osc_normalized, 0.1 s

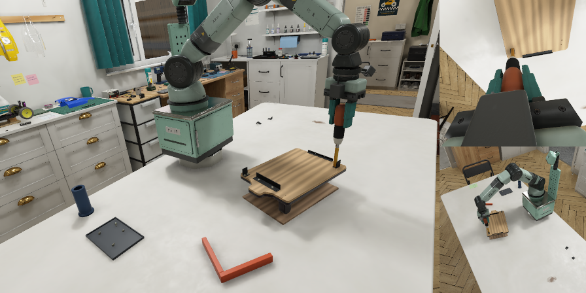R 546 23 238, -1 0 -100, -95 30 1, 34. Camera 717 -763 517, -57 71 -41, 80 59 -8

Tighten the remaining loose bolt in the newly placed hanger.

[0.000, 0.000, 0.000, 0.000, 0.000, 0.000, 0.48]
